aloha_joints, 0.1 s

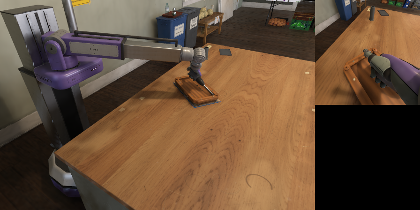R joints -31 85 281 28 -90 -42, 605 451 62, -46 -25 -85, 10 94 -33, 0, tips 66 95 79, 22 36 72, 5 35 75, -11 33 75, -28 44 78. Torso joints 595. Base. Camera 1123 -619 698, -47 67 -58, 83 56 -2
[-0.544, 1.479, 0.281, 0.489, -1.569, -0.731, 0.00, 0.066, 0.095, 0.079, 0.022, 0.036, 0.072, 0.005, 0.035, 0.075, -0.011, 0.033, 0.075, -0.028, 0.044, 0.078, 0.595, 0.000, 0.000, 0.000]

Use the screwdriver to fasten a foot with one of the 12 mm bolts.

[-0.542, 1.483, 0.281, 0.488, -1.569, -0.734, 0.00, 0.065, 0.095, 0.079, 0.022, 0.036, 0.068, 0.005, 0.035, 0.070, -0.011, 0.032, 0.070, -0.028, 0.044, 0.076, 0.595, 0.000, 0.000, 0.000]
